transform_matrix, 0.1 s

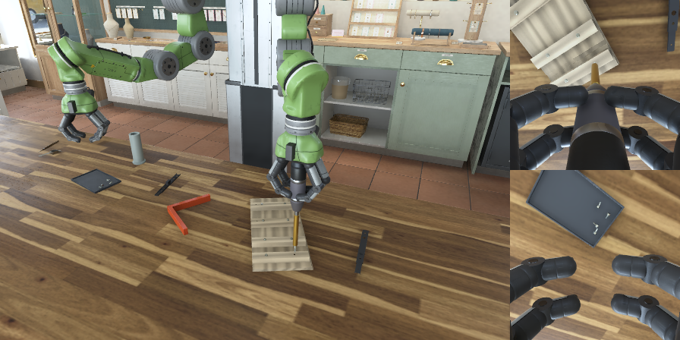R 492 -301 171, 0 0 -100, -43 91 0, 26, tips 18 -21 130, 18 21 131, -18 21 131, -18 -21 130. L 553 390 180, 2 1 -100, 9 100 1, 11, tips 19 14 130, 18 -13 130, -18 -11 130, -18 13 131. Base. Camera 1195 603 589, -80 -39 -46, -43 90 -1
right matrix: -0.905 -0.425 -0.002 0.492 -0.425 0.905 0.003 -0.301 0.000 0.003 -1.000 0.171; gripper: 0.026; thumb: 0.018 -0.021 0.130; index: 0.018 0.021 0.131; middle: -0.018 0.021 0.131; ring: -0.018 -0.021 0.130
left matrix: -0.996 0.089 0.018 0.553 0.089 0.996 0.006 0.390 -0.017 0.008 -1.000 0.180; gripper: 0.011; thumb: 0.019 0.014 0.130; index: 0.018 -0.013 0.130; middle: -0.018 -0.011 0.130; ring: -0.018 0.013 0.131
base: 0.000 0.000 0.000

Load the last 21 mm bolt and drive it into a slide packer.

right matrix: -0.905 -0.425 -0.002 0.492 -0.425 0.905 0.003 -0.301 0.000 0.004 -1.000 0.170; ring: -0.018 -0.021 0.131
left matrix: -0.996 0.089 0.018 0.553 0.089 0.996 0.007 0.390 -0.018 0.009 -1.000 0.179; gripper: 0.000; thumb: 0.018 0.010 0.127; index: 0.021 -0.005 0.125; middle: -0.015 -0.006 0.127; ring: -0.015 0.005 0.126
